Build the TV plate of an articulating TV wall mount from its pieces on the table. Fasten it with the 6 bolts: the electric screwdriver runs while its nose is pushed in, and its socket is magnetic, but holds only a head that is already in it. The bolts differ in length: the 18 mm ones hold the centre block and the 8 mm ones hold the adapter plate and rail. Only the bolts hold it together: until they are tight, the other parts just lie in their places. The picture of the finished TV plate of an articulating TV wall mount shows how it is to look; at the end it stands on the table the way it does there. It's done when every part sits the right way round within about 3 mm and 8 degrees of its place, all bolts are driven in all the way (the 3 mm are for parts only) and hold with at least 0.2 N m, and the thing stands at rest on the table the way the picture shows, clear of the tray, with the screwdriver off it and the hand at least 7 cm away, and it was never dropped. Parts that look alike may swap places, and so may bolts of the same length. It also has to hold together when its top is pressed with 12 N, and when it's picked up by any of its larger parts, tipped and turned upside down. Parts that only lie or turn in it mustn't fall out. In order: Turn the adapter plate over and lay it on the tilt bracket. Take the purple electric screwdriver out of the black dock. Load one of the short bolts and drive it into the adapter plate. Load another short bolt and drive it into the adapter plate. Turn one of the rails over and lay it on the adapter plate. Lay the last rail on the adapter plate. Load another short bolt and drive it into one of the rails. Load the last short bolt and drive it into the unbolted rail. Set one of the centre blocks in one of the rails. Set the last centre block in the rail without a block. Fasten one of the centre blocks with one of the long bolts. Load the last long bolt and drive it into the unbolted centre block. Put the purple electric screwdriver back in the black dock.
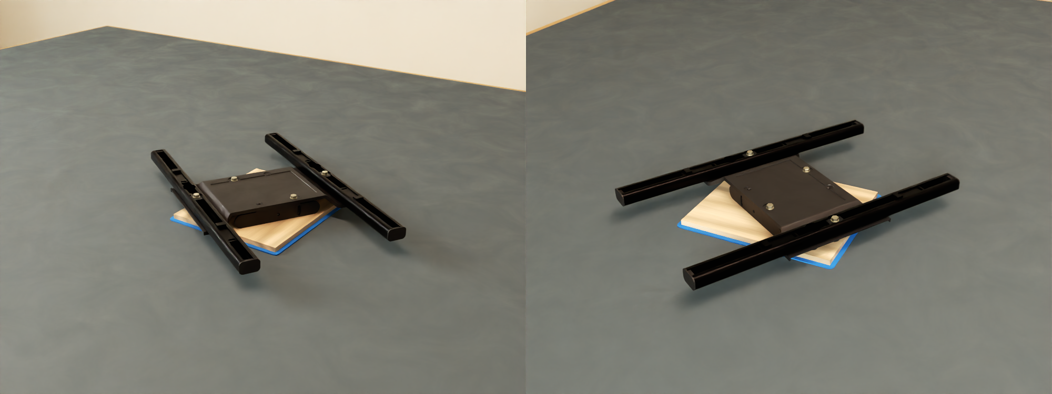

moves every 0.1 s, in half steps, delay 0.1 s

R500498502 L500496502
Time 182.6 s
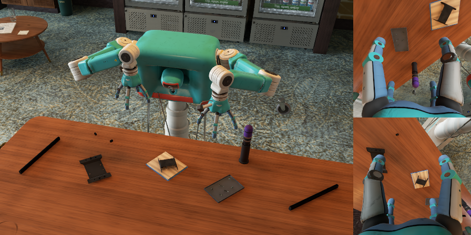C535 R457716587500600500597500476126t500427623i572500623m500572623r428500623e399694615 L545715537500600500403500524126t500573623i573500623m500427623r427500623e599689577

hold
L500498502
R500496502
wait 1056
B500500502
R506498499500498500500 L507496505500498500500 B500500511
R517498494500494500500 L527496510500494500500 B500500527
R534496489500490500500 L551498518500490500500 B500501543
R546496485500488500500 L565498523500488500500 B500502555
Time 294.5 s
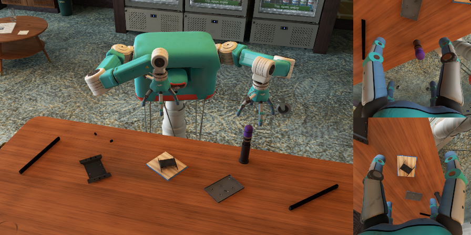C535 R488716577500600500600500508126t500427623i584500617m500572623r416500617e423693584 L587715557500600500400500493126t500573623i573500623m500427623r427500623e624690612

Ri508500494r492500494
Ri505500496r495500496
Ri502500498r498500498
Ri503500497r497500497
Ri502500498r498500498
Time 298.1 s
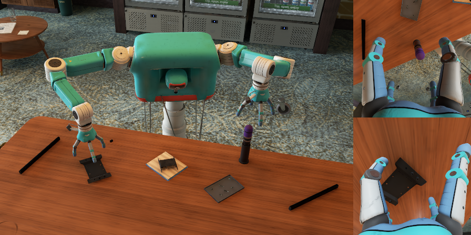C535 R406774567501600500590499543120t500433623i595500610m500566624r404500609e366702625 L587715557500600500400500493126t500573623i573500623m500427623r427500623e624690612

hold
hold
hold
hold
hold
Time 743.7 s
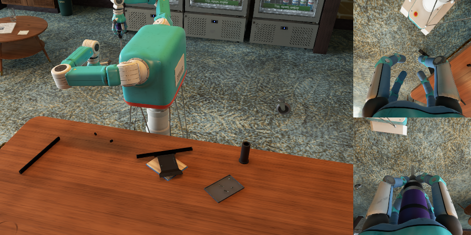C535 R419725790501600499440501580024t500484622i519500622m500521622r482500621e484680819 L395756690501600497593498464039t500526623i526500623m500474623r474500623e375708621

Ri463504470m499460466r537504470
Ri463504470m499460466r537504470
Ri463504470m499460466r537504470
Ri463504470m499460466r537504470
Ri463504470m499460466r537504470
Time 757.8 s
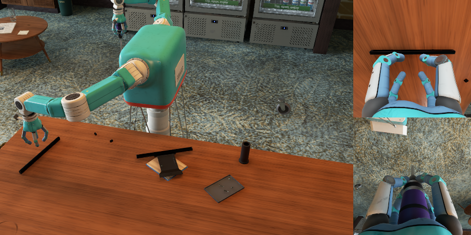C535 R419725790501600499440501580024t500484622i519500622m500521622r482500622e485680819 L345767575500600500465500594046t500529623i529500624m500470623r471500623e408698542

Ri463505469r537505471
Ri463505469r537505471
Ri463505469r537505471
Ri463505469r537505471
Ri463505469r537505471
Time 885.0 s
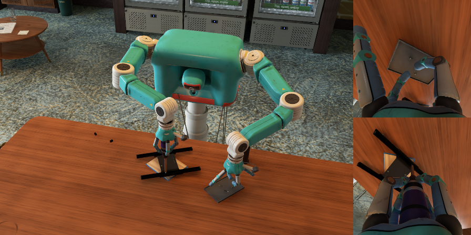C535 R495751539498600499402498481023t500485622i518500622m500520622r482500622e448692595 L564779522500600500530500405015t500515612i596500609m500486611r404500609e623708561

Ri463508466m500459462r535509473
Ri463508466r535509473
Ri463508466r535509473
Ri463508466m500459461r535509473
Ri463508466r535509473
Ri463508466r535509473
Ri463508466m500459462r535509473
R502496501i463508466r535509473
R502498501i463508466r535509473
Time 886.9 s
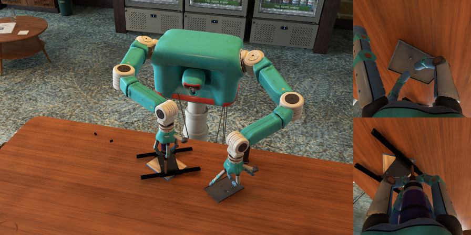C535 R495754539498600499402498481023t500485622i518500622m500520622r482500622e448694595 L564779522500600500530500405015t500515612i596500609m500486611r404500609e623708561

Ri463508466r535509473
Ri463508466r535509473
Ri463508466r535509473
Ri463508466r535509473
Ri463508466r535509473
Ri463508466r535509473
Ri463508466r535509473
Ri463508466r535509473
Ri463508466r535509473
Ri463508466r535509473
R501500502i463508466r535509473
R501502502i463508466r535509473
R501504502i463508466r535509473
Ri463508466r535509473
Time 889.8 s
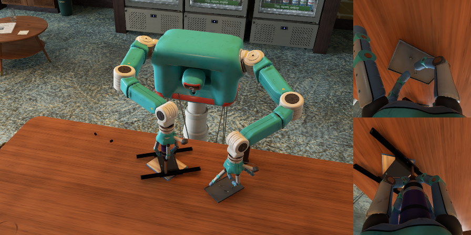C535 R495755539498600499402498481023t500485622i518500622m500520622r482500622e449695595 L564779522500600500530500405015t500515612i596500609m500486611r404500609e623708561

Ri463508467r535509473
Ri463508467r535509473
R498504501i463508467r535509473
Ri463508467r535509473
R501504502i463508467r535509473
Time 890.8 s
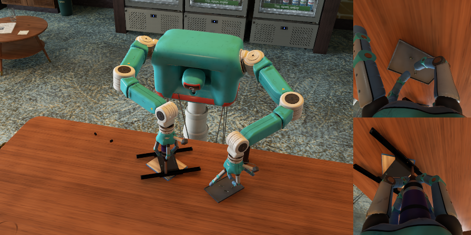C535 R495756539498600499402498481023t500485622i518500622m500520622r482500622e449695595 L564779522500600500530500405015t500515612i596500609m500486611r404500609e623708561

Ri463508467r535509473
Ri463508467r535509473
Ri463508467m500460463r535509473
Ri463508467r535509473
Ri463508467m500459462r535509473
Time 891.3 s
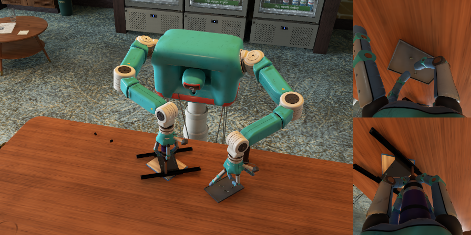C535 R495756539498600499402498481023t500485622i518500622m500520622r482500622e449696595 L564779522500600500530500405015t500515612i596500609m500486611r404500609e623708561

Ri463508467r535509473
Ri463508467m500460463r535509473
R499506502i463508467r535509473
Ri463508467r535509473
Ri463508467r535509473
R500504500i463508467r535509473
Ri463508467r535509473
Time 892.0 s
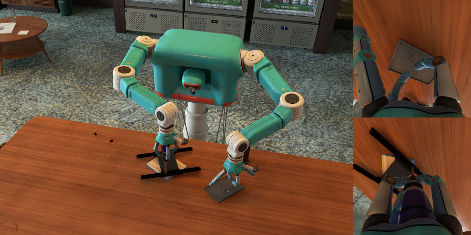C535 R495756539498600499402498481023t500485622i518500622m500520622r482500622e449696595 L564779522500600500530500405015t500515612i596500609m500486611r404500609e623708561

Ri463508467r535509473
Ri463508467r535509473
Ri463508467r535509473e523650517
Ri463508467r535509473
Ri463508467m500460464r535509473
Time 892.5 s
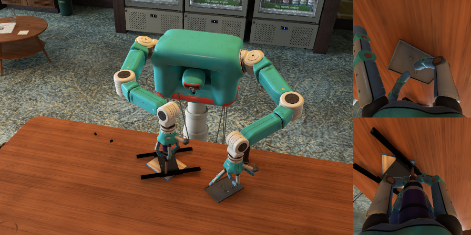C535 R496756539497600498403497478023t500484622i518500622m500521622r482500622e450701595 L564779522500600500530500405015t500515612i596500609m500486611r404500609e623708561

Ri463508467r535509473
R497502503499496498500i463508467m500460463r535509473
R497496503500488500500i463508467r535509473
R498494501500488500500i463508467m500460464r535509473
R498494501i463508467r535509473
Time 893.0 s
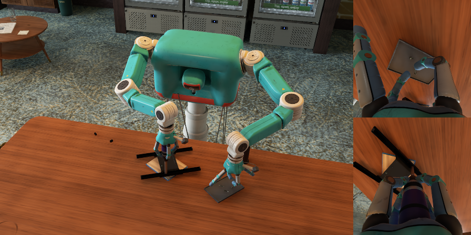C535 R495755539499600498403499475023t500484622i518500622m500520622r482500622e452714597 L564779522500600500530500405015t500515612i596500609m500486611r404500609e623708561

R498494501i463508467r535509473
R499494502i463508467r535509473
R499492502i463508467m500460463r535509473
R501490502i463508467r535509473
R501488502i463508467m500460464r535509473
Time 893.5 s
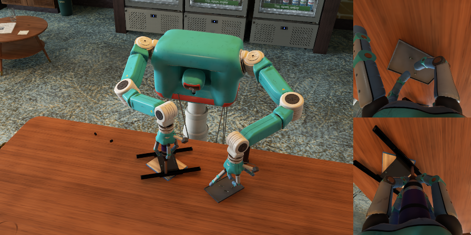C535 R495755539500600499403499474023t500484622i518500622m500520622r482500622e451713597 L564779522500600500530500405015t500515612i596500609m500486611r404500609e623708561

R501486502i463508467r535509473
Ri463508467r535509473
Ri463508467r535509473
R501494502i463508467r535509473
Ri463508467r535509473
Ri463508467r535509473
Ri463508467r535509473
Ri463508467r535509473
Ri463508467r535509473
Ri463508467r535509473
Ri463508467r535509473
Ri463508467r535509473
Ri463508467r535509473
Ri463508467r535509473
Ri463508467r535509473
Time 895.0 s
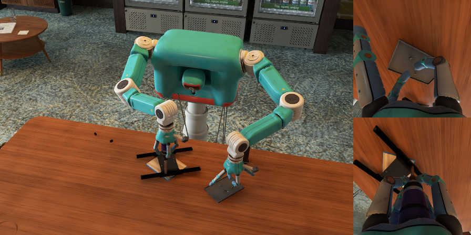C535 R495754539499600499403499474023t500484622i518500622m500520622r482500622e451713596 L564779522500600500530500405015t500515612i596500609m500486611r404500609e623708561

Ri463508467r535509473
Ri463508467r535509473
Ri463508467r535509473
Ri463508467r535509473
Ri463508467r535509473
Ri463508467r535509473
Ri463508467r535509473
Ri463508467r535509473
Ri463508467r535509473
Ri463508467r535509473
Ri463508467r535509473
Ri463508467r535509473
Ri463508467r535509473
Ri463508467r535509473
Ri463508467r535509473
Ri463508467r535509473
Ri463508467r535509472
Ri463508467r535509472
Ri463508467r535509472
Ri463508467r535509472
Ri463508467r535509472
Ri463508467r535509472
Ri463508467r535509472
Ri463508467r535509472
Ri463508467r535509472
Rt500520487i463508467r535509472
Ri463508467r535509472
Ri463508467r535509472
Ri463508467r535509472
Ri463508467r535509472
Ri463508467r535509472
Ri463508467r535509472
Ri463508467r535509472
Ri463508467r535509472
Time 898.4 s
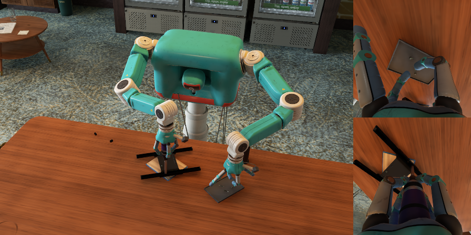C535 R495754539499600499403499474023t500484622i518500622m500520622r482500622e451713596 L564779522500600500530500405015t500515612i596500609m500486611r404500609e623708561

Ri463508467r535509472
Ri463508467r535508472
Ri463508467r535508472
Ri463508467r535508472
Ri463508467r535508472
Ri463508467r535508472
Ri463508467r535508472
Ri463508467r535508472
Ri463508467r535508472
Ri463508467r535508472
Ri463508467r535508472
Ri463508467r535508472
Ri463508467r535508472
Ri463508467r535508472
Ri463508467r535508472
Ri463508467r535508472
Ri463508467r535508472
Ri463508467r535508472
Ri463508467r535508472
Ri463508467r535508472
Ri463508467r535508472
Ri463508467r535508472 L501502502t500499499m500502499
Ri463508467r535508472 L502520499t500496497i498500501m500506496r502500501
Ri463508467r535508472 L504534499t500492495i496500504m500511493r505500504
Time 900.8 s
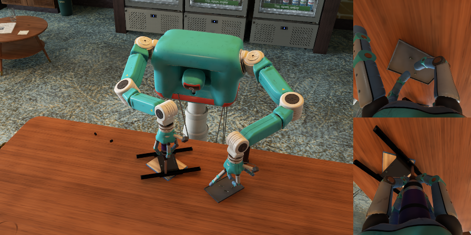C535 R495754539499600499403499474023t500484622i518500622m500520622r482500622e451713596 L564779522500600500530500405015t500514611i596500609m500486611r404500609e623708561

Ri463508467r535508472 L504538499t500491494i495500504m500513491r505500504
Ri463508467r536508472 L502530499t500502502i499500501m500497503r502500501
Ri463508467r536508472 L501516502i503500497r496500497
Ri463508467r536508472
Ri463508467r536508472
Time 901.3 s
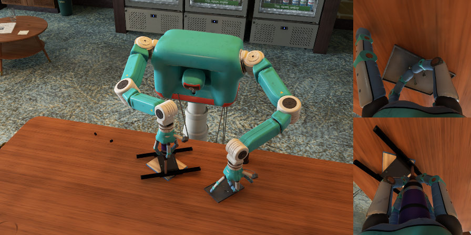C535 R495754539499600499403499474023t500484622i518500622m500520622r482500622e451713596 L565788522500600500530500405006t500511610i593500611m500492609r408500611e622713561

Ri463508467r536508472 Lm500498501
Ri463508467r536508472
Ri463508467r536508472
Ri463508467m500460465r536508472
Ri463508467r536508472
Ri463508467m500460464r536508472 L501498502
Ri463508467r536508472 L501500502
Ri463508467r536508472 L501502502
Ri463508467m500460465r536508472
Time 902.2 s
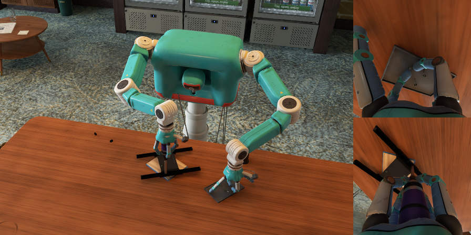C535 R495754539499600499403499474023t500484622i518500622m500520622r482500622e451713596 L565789522500600500530500405011t500513611i596500608m500488611r404500609e622713561

Ri463508467r536508472 L501500502
Ri463508467m500460464r536508472 L501500502
Ri463508467r536508472 L501502502
Ri463508467r536508472 L501502502
Ri463508467m500460465r536508472 L501502502
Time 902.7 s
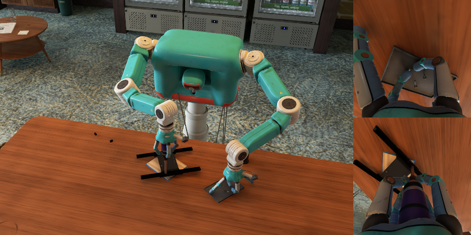C535 R495754539499600499403499474023t500484622i518500622m500520622r482500622e451713596 L565790522500600500530500405011t500513611i596500608m500488611r404500609e622714561

Ri463508467r536508472
Ri463508467r536508472 L501502502
Ri463508467m500460464r536508472 L501504502
Ri463508467r536508472 L501496502r499500499
Ri463508467m500460465r536508472 Lt500501501
Ri463508467r536508472 Lr500500499
Ri463508467r536508471 Lr501500500
Ri463508467m500460464r536508471
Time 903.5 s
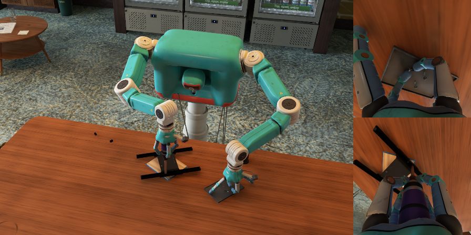C535 R495754539499600499403499474023t500484622i518500622m500520622r482500622e451713596 L565790522500600500530500405011t500512611i596500608m500488611r404500608e622714561

Ri463508467r536508472 Lt500500501r499500500
Ri463508467r536508472 Lr500500501
Ri463508467m500460465r536508472 Lr500500501
Ri463508467r536508472
Ri463508467r536508472
Ri463508467m500460464r536508471 Lt500495500m500505500
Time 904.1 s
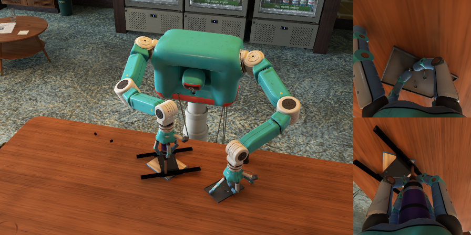C535 R495754539499600499403499474023t500484622i518500622m500520622r482500622e451713596 L565790522500600500530500405011t500512611i596500608m500488611r404500609e622714561

Ri463508467r536508471 L502500501r499500499
Ri463508467m500460465r536508472 Lt500495500m500505500
Ri463508467r536508472 L501500502t500495500m500505500
Ri463508467r536508472 Lt500495500m500505500
Ri463508467r536508471 Lt500499499m500502499
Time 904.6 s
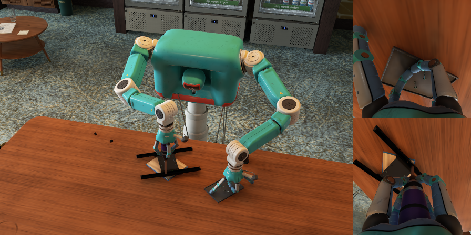C535 R495754539499600499403499474023t500484622i518500622m500520622r482500622e451713596 L565790522500600500530500405000t500505611i596500608m500494611r405500610e622714561

Ri463508467r536508471 L501498502t500499498i498500502m500503497r501500501
Ri463508467r536508471 L501496502i497500503r503500502
Ri463508467m500460464r536508471 L501490502t500497498i496500503m500504497r504500503
Ri463508467r536508471 L501480502i495500504
Ri463508467m500460465r536508472 L501480502t500497499i495500504r505500504
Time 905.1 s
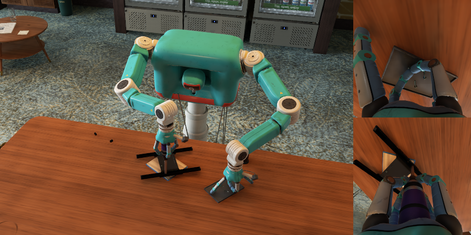C535 R495754539499600499403499474023t500484622i518500622m500520622r482500622e451713596 L565789522500600500530500405000t500505611i593500611m500494611r409500612e622714561

Ri463508467r536508471 L501488502i496500503r505500504
Ri463508467r536508472 Li495500503r505500503
Ri463508467r536508471 Li495500503m500505497r502500501
Ri463508467r536508471 Lr501500500
Ri463508467r536508471 Lr502500501
Ri463508467r536508471 Li499500501
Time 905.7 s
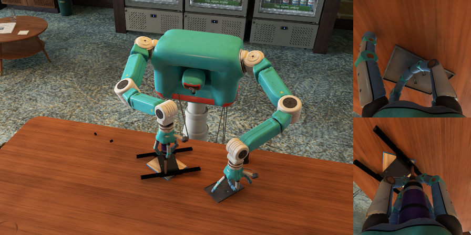C535 R495754539499600499403499474023t500484622i518500622m500520622r482500622e451713596 L565787522500600500530500405000t500505611i585500617m500494611r415500617e622713561

Ri463508467r536508471
Ri463508467r536508471
Ri463508467r536508471
Ri463508467r536508471
Ri463508467r536508472
Ri463508467r536508472
Ri463508467r536508472
Ri463508467r536508471
Ri463508467r536508471
Ri463508467r536508471
Ri463508467r536508471
Ri463508467r536508471
Ri463508467r536508471
Ri463508467r536508471
Ri463508467r536508471
Ri463508467r536508471
Ri463508467r536508471
Ri463508467r536508471 L499488504
Ri463508467r536508471 L496468509
Ri463508467r536508471 L493452512500502500500
Ri463508467r536508471 L492442517501510502500
Ri463508467r536508471 L490448517501520504500
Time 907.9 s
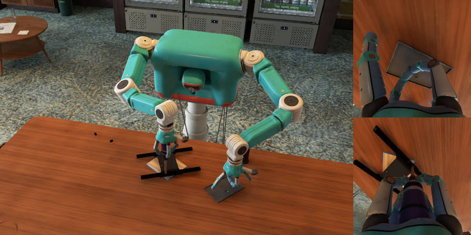C535 R495754539499600499403499474023t500484622i518500622m500520622r482500622e451713596 L564782523500600500530500405000t500505611i584500617m500494611r416500617e623710561

Ri463508467r536508471 L492468517502530506500
Ri463508467r536508471 L495484514502534506500
Ri463508467r536508471 L497490511500536506500
Ri463508467r536508471 L495492512500536508500
Ri463508467r536508471 L496492509500536508500
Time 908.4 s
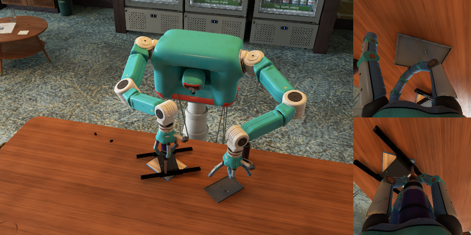C535 R495754539499600499403499474023t500484622i518500622m500520622r482500622e451713596 L562774527495600501503502400000t500505611i584500617m500494611r416500617e626706562

Ri463508467r536508471 L496492509500536506500
Ri463508467r536508471 L495494512498536507500
Ri463508467r536508471 L495494512498534509500
Ri463508467r536508471 L497494511498534509500
Ri463508467r536508471 L497492511498536507500
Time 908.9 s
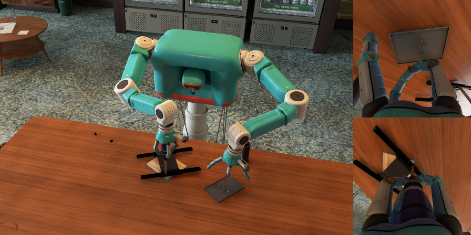C535 R495754539499600499403499474023t500484622i518500622m500520622r482500622e451713596 L560773529489599503470500405000t500505611i584500617m500494611r416500617e629706563

Ri463508467r536508471 L497492511496536507500
Ri463508467r536508471 L495492512496534509500
Ri463508467r536508471 L495492512496534509500
Rt500521487i463508467r536508471 L495492512496536507500
Ri463508467r536508471 L496494509496536507500
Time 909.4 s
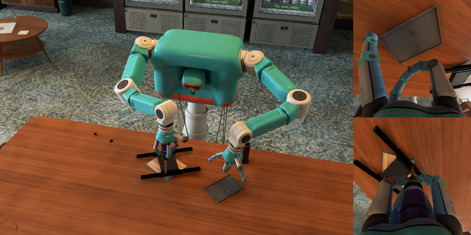C535 R495754539499600499403499474023t500484622i518500622m500520622r482500622e451713596 L559772532482598505440493420000t500505611i584500617m500494611r416500617e631707564

Ri463508467r536508471 L496494509494534510500
Ri463508467r536508471 L497492511494534510500
Ri463508467r536508471 L497492511494534508500
Ri463508467r536508471 L497494511494534508500
Ri463508467r536508471 L497494511492534510500
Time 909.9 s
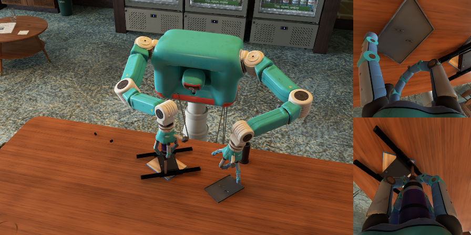C535 R495754539499600499403499474023t500484622i518500622m500520622r482500622e451713596 L558771534477597507418484445000t500505611i584500617m500494611r416500617e633707565

Ri463508467r536508471 L496492509492534510500
Ri463508467r536508471 L494492510492534508500
Ri463508467r536508471 L495492512492534508500
Ri463508467r536508471 L497494511492534510500
Ri463508467r536508471 L497494511490534511500
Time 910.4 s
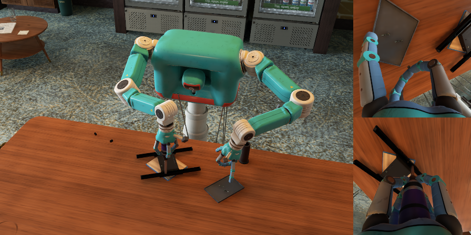C535 R495754539499600499403499474023t500484622i518500622m500520622r482500622e451713596 L556770537471595508407474476000t500505611i584500617m500494611r416500617e635708566

Ri463508467r536508471 L495492512490534511500
Ri463508467r536508471 L495492512490534509500
Ri463508467r536508471 L495494512490532509500
Ri463508467r536508471 L497494511488532511500
Ri463508467r536508471 L496494509488532511500
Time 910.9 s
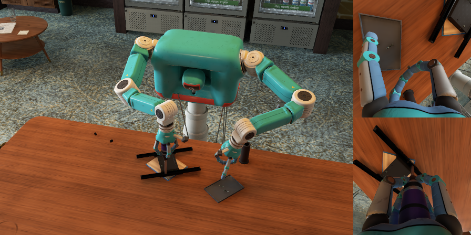C535 R495754539499600499403499474023t500484622i518500622m500520622r482500622e451713596 L554768539465593510407464509000t500505611i584500617m500494611r416500617e637709567

Ri463508467r536508471 L496492509488534509500e505496503
Ri463508467r536508471 L495492512488534509500
Ri463508467r536508471 L495492512488532511500
R501488502i463508467r536508471 L497494511488530511500
R501470502i463508467r536508471 L497494511486532510500
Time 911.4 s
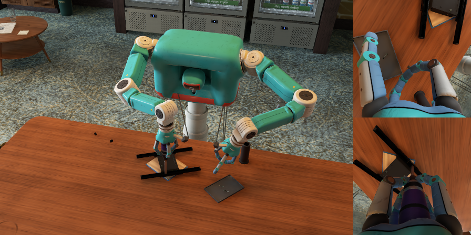C535 R495754539499600499403499474023t500484622i518500622m500520622r482500622e451712596 L553767542459591512419458541000t500505611i584500617m500494611r416500617e639709568

R502458506499500496500i463508467r536508471 L495494512486532510500
R502456516494498485500i463508467r536508471 L494492510487532512500
R502462524492496475500i463508467r536508471 L496492509487532512500
R501472529491496471500i463508467r536508471 L497492511485530512500
R502478532490496470500i463508467r536508471 L497494511485530512500
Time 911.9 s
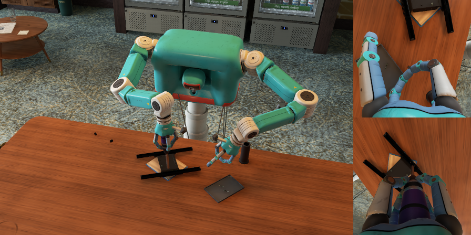C535 R495745541509599495404508473023t500484622i518500622m500520622r482500622e446713598 L552766544454588514440458568000t500505611i584500617m500494611r416500617e641711570

R503480534490494468500i463508467r536508471 L497494511484532510500
R502480532489494466500i463508467r536508471 L495494512484532510500
R502482532490496468500i463508467r536508471 L494492510485530512500
R503482534490496468500t500521486i463508467r536508471 L496492509483530513500
R502482532490496468500i463508467r536508471 L497494511482530511500
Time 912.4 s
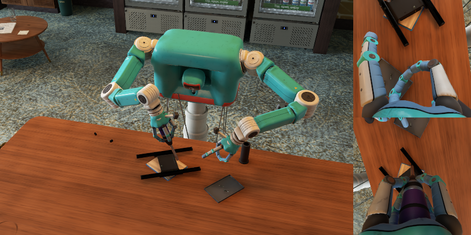C535 R497741550539591486412533467023t500484622i518500622m500520622r482500622e433724606 L550765547448584515468464588000t500505611i584500617m500494611r416500617e642712571

R504482532490496468500i463508467r536508471 L495494512482528511500
R504484532488496468500i463508467r536508471 L495492512483528513500
R505484534488494468500i463508467r536508471 L497492511483530513500
R502484532488496468500i463508467r536508471 L497494511481530513500
R504484532488496468500i463508467r536508471 L496494509481528513500
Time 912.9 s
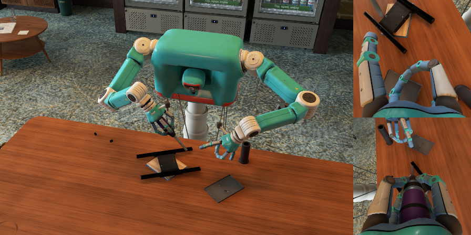C535 R498737558565573480427554458023t500484622i518500622m500520622r482500622e427737617 L549764549443581516497478598000t500505611i584500617m500494611r416500617e644714573

R506484531488496468500i463508467r536508471 L496492509480528511500
R517492525489498472500i463508467r536508471 L497492511482526511500
R535508514491498480500i463508467r536508471 L495494512484522510500
R546518503495498487500i463508467r536508471 L498494507487516507500
R541520498i463508467r536508471 L499496504495508503500
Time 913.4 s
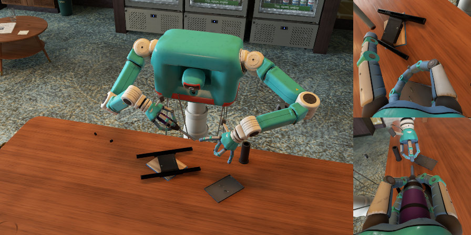C535 R503735564582551475444566450023t500484622i518500622m500520622r482500622e428750628 L547763552439577517523497597000t500505611i584500617m500494611r416500617e645717575

R526514497i463508467r536508471 L501496502
R512504499i463508467r536508471
Ri463508467r536508471
Ri463508467r536508471
Ri463508467r536508471
